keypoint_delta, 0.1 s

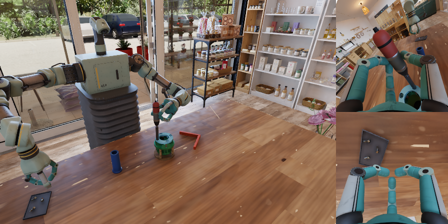R -475 601 568, 11 99 5, 98 -11 16, 14, tips 0 -15 133, 13 8 133, -13 8 133. L -51 453 850, -55 2 -83, -83 1 55, 22, tips 0 29 146, 7 -12 140, -6 -12 140. Base. Camera 1460, 0 46 89, 100 1 0

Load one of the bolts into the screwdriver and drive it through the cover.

R488509486478499502487504478t500500500i500499500m500500500 L500504500513501492488501508t500471487i488515489m512515489 B500500500
